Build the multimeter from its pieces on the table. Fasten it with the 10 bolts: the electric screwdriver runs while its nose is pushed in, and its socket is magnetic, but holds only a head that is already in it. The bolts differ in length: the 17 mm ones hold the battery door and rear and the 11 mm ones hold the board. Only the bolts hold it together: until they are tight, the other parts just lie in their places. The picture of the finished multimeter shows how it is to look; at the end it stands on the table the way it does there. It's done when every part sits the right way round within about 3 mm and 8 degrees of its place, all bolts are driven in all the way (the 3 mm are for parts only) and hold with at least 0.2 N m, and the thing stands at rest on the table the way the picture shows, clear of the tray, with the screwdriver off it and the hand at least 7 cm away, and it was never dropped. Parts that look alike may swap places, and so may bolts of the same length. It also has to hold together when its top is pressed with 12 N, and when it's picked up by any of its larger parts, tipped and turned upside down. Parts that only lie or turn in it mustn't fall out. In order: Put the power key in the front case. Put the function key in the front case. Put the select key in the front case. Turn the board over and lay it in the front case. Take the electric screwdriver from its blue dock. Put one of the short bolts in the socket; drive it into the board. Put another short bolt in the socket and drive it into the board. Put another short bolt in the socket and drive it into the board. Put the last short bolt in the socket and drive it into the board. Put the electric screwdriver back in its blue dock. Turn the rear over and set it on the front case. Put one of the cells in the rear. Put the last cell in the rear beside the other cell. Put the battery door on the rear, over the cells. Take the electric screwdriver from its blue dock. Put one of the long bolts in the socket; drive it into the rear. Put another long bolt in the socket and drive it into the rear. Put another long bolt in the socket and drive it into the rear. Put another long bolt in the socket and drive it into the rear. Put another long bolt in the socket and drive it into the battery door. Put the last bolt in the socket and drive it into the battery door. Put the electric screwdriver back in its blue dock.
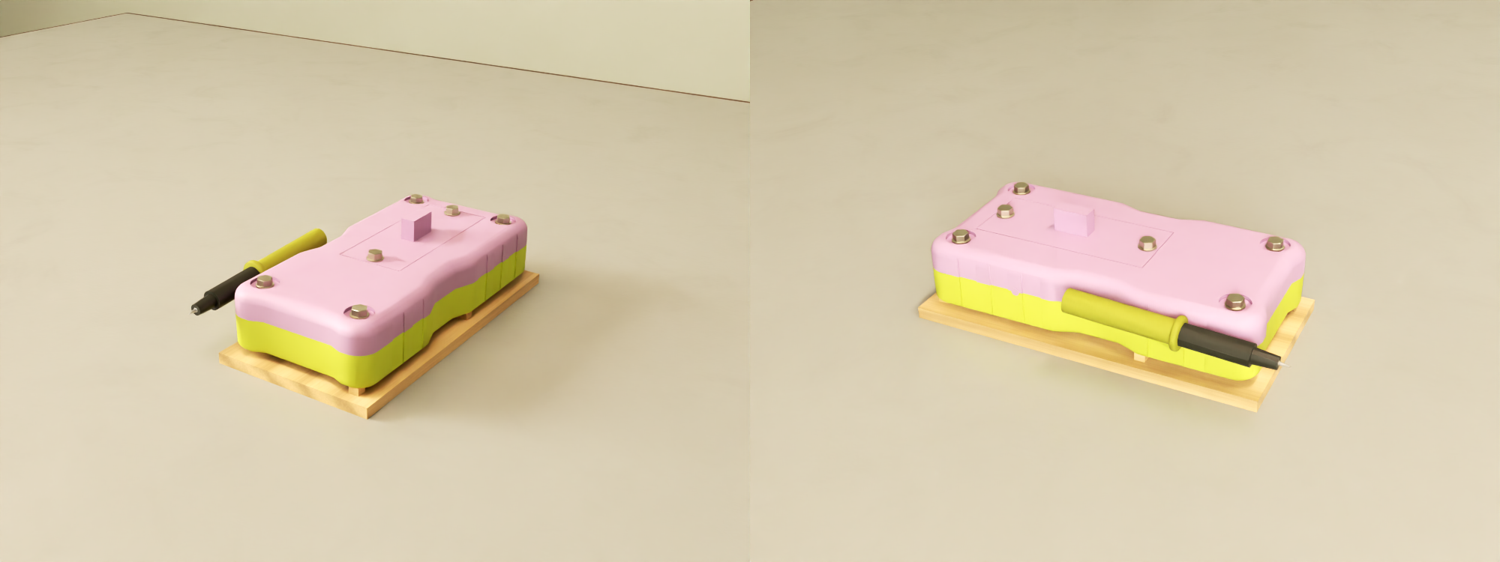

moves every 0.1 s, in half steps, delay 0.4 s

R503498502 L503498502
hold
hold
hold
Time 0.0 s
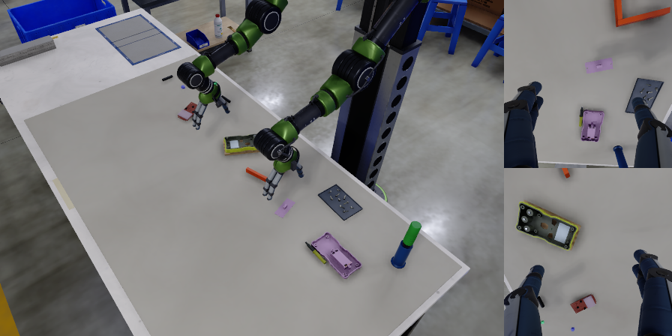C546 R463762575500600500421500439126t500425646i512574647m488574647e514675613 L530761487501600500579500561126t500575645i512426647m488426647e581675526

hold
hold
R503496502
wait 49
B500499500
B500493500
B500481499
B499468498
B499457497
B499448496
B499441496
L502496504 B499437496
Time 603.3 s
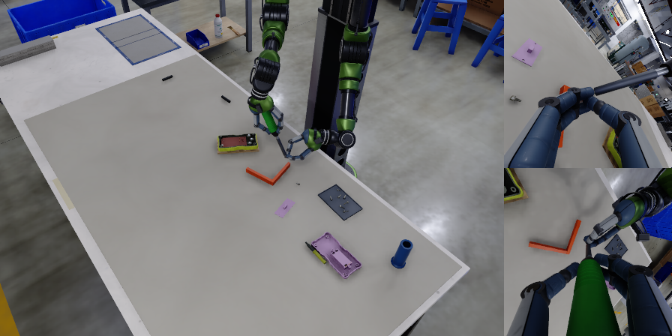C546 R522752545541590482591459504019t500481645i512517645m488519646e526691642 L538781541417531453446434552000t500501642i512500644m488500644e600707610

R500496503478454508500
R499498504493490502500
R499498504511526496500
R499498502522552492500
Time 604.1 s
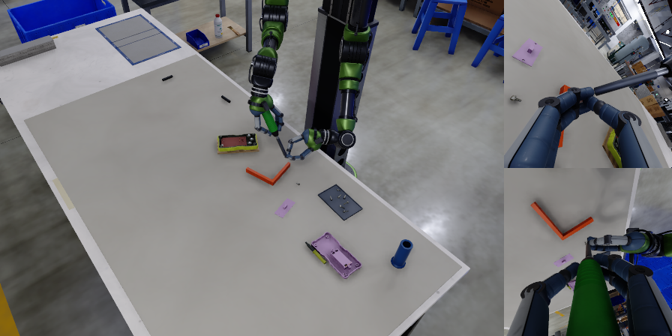C546 R522752545540590483584471547019t500481645i512517645m488519646e526694648 L538781541417531453446434552000t500501642i512500644m488500644e600707610

R500498503
hold
hold
hold
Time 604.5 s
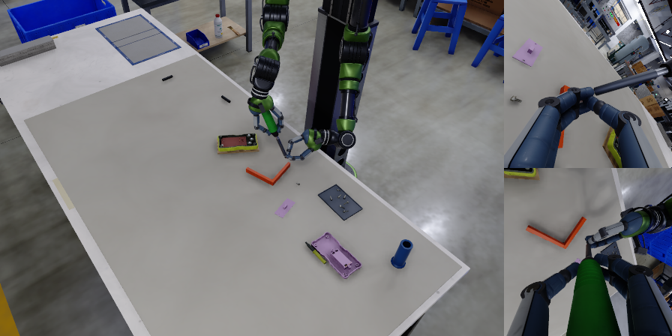C546 R522752545541590482591460510019t500481645i512517645m488519646e526691642 L538781541417531453446434552000t500501642i512500644m488500644e600707610

hold
hold
hold
hold
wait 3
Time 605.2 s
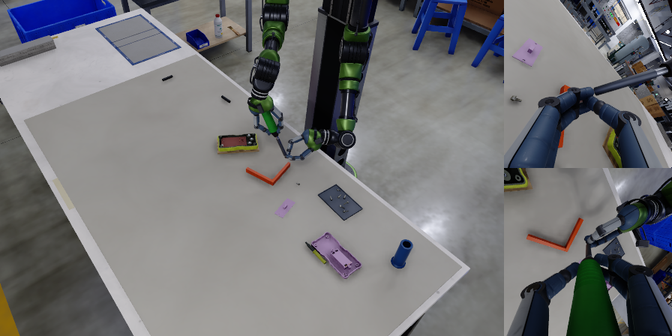C546 R522752545541590482591459505019t500482645i512517645m488519646e526690642 L538782541417531453446434552000t500501642i512500644m488499644e600707610

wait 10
Lt500481488i500515492m500515492
Lt500486492i500510495m500510495
Lt500491495i500506497m500507496
Lt500494497i500504498m500505497
Lt500496498i500502499m500504498
Lt500497499i500501500m500503499
L502498501t500498500i500501500m500503499
L503502502t500499500m500502499
L504504501i500501500
L504506501
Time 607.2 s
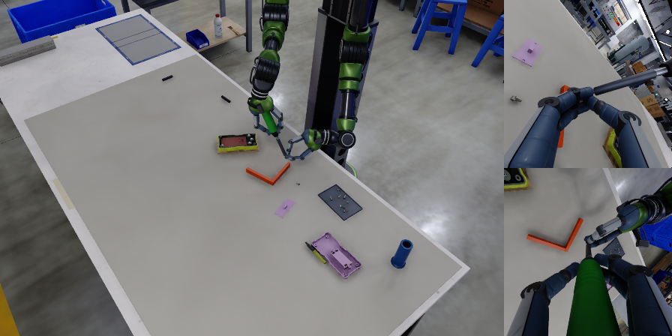C546 R522752545541590482591459505019t500481645i512517645m488519646e526691642 L538781541417531453446434552000t500502643i512499644m488497645e600707610

L504508501
L504508501t500499500
L506508499i500499500m500502500
L503506500i500499500
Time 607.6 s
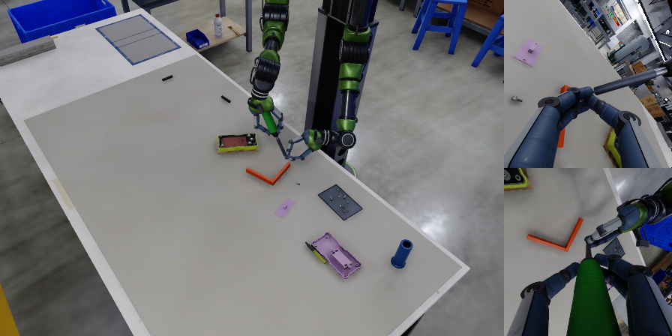C546 R522752545541590482591460505019t500481645i512517645m488519646e526691642 L538782541417530453446434552000t500503643i512498645m488497645e600707609

L502502501i500501500
Li500501500
hold
hold
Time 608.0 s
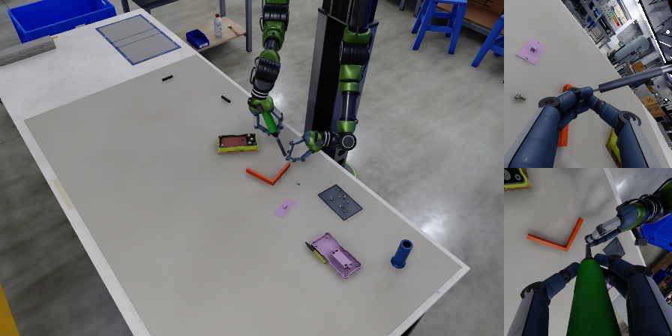C546 R522752545541590482591460505019t500481645i512517645m488519646e526691642 L539784541417530453446434552000t500503644i512498645m488496646e599707606

hold
hold
hold
Rm500475489
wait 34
R499496504
